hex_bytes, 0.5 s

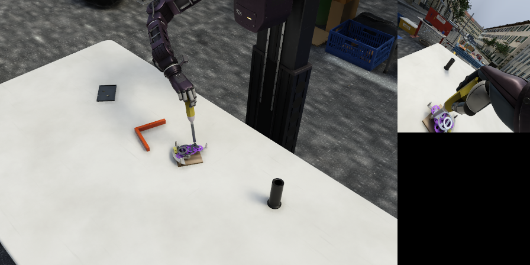R -23 958 1233, 23 94 -23, 51 -32 -80, 21, tips 13 13 104, 20 45 106, 5 47 105, -8 36 47, -18 35 42. Base. Camera 1164, 0 66 75, 100 -1 0

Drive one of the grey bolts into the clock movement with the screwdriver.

7FD7CC806800800800EBC800800800800800800800800800800800800800800800800800800
